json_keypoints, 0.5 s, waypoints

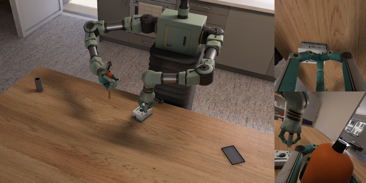R 516 -236 218, 62 79 3, 78 -61 -14, 0, tips 0 0 136, -16 -16 79, 1 -1 85. L 483 -50 87, -2 -6 -100, 95 30 -4, 1, tips 0 9 131, 7 -4 131, -7 -4 131. Base. Camera 1637 313 1158, -74 -27 -61, -37 93 4
{"right": {"points": [441.9, -330.0, 214.9, 507.8, -229.3, 219.7, 523.8, -241.7, 216.9], "thumb": [0.0, 0.1, 135.8], "index": [-15.6, -16.2, 78.8], "middle": [1.3, -1.4, 85.4]}, "left": {"points": [485.9, -42.3, 207.0, 493.1, -46.5, 86.9, 473.2, -52.6, 87.7], "thumb": [0.0, 8.7, 130.9], "index": [7.0, -4.0, 130.9], "middle": [-7.4, -4.2, 130.8]}, "base": [0.0, 0.0, 0.000]}

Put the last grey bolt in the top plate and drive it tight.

{"right": {"points": [441.9, -329.9, 215.9, 507.1, -228.7, 220.3, 524.2, -241.9, 217.2], "thumb": [0.0, 0.2, 135.7], "index": [19.4, 2.8, 21.8], "middle": [-12.7, 13.6, 19.4]}, "left": {"points": [478.8, -96.9, 187.3, 486.5, -102.2, 67.3, 467.3, -107.8, 68.0], "thumb": [0.0, 6.5, 129.6], "index": [1.2, -2.9, 126.9], "middle": [-2.5, -1.4, 127.4]}, "base": [-0.1, 0.0, 0.000]}
